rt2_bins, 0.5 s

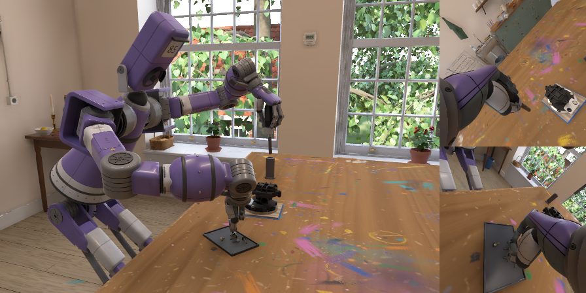R 525 -179 793, 0 0 -100, -38 93 0, 0, tips 18 36 106, 18 59 107, 6 43 74, -10 40 66. L 551 168 1048, 3 6 -100, -97 26 -1, 21, tips 15 -29 125, 24 -63 125, 7 -66 125, -10 -44 56. Base. Camera 816 -1068 1256, -34 91 -22, 94 34 -1

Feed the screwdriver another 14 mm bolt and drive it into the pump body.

0 128 128 128 128 128 128 255 128 128 128 128 128 128 128 128 128 128 128 128 128 128 128 128 128 128 244 128 125 126 128 129 128 128 129 127 128 128 128 128 128 128
